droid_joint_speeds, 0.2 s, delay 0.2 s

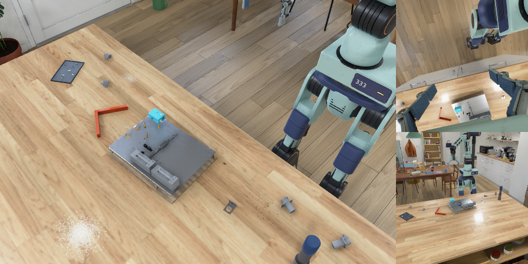R joints 4 -6 -54 122 -6 61 -56, 191 -299 1147, 0 -1 -100, -1 100 -1, 138. Torso joints 430. Base. Camera 1072 309 1765, -45 -47 -75, -72 69 0

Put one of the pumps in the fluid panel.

[-0.28, 0.14, 0.42, 0.11, -0.20, -0.11, 0.47, 0.05, 0.000, 0.000, 0.000, 0.00]
